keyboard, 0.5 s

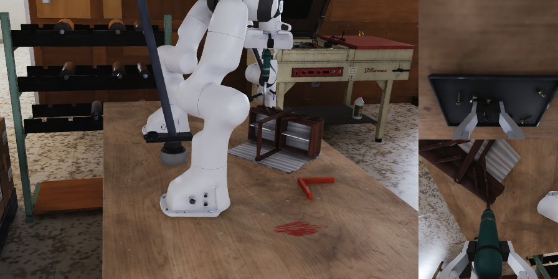R 252 298 1851, 0 100 0, -100 0 4, 30. L 326 658 2288, 0 100 0, -22 0 98, 10. Camera 674, 1 34 94, 100 -3 0

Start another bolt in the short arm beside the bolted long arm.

R> f4 x30 L> z3
